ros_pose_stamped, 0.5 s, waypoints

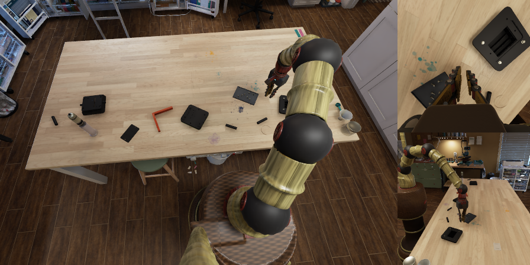R 665 -313 71, -1 -7 -100, -86 -51 5, 13. Base. Camera 41 182 964, 41 -4 -91, -9 -100 0
pose: {position: {x: 0.6650, y: -0.3125, z: 0.0706}, orientation: {x: 0.869, y: -0.494, z: 0.013, w: 0.033}}
gripper: {position: 0.0132}
base: {forward: 0.0000, left: 0.0000, turn_left: 0.000}

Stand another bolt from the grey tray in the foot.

pose: {position: {x: 0.7134, y: -0.2428, z: 0.0642}, orientation: {x: 0.988, y: -0.147, z: 0.033, w: 0.033}}
gripper: {position: 0.0134}
